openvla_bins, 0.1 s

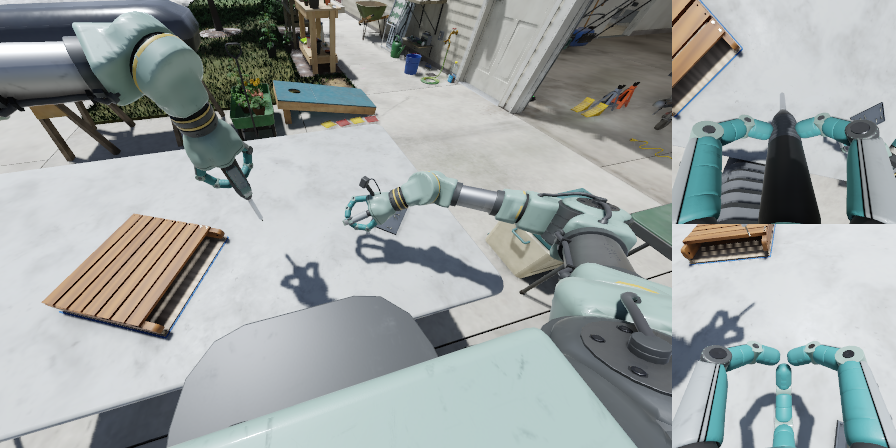R 31 -10 661, -80 33 50, 43 -28 86, 10, tips 0 -13 133, 11 7 133, -11 6 132. L -208 -86 485, 4 47 88, 37 -83 42, 28, tips 0 22 132, 17 -12 132, -20 -10 133. Base. Head -15 50. Camera 1356, 0 -63 -77

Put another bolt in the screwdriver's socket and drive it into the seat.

141 126 133 122 145 120 18 128 128 128 128 128 128 128 128 128 111 131 130 134 135 140 23 128 128 128 128 128 128 128 128 128 128 128 128 128 128
